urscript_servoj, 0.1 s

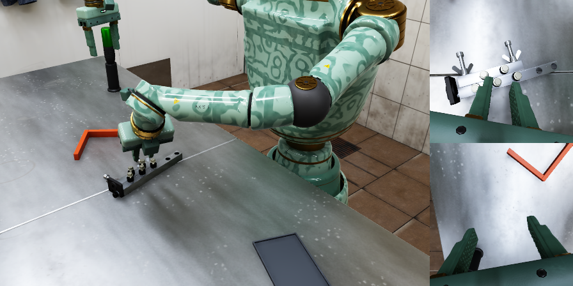R joints 116 70 -94 103 -119 118 71, 480 -376 222, -1 8 -100, 98 22 0, 70. L joints 88 17 -82 67 126 -83 145, 577 -4 86, -12 -51 -85, -97 23 0, 24. Torso joints 238. Base. Camera 951 760 613, -52 -68 -51, -79 61 0
servoj([2.0297, 1.2191, -1.6346, 1.7936, -2.0776, 2.0629, 1.2408]) # right
rq_move(93) # right
servoj([1.5303, 0.2911, -1.4322, 1.1757, 2.1982, -1.4409, 2.5308]) # left
rq_move(198) # left
set_torso([0.238])
set_base([0.000, 0.000, 0.0000])

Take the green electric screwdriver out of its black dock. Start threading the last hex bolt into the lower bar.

servoj([2.1254, 1.3199, -1.6779, 1.7950, -2.1767, 2.1965, 1.0501]) # right
servoj([1.6305, 0.1409, -1.5389, 1.0704, 2.1733, -1.6334, 2.5357]) # left
rq_move(177) # left
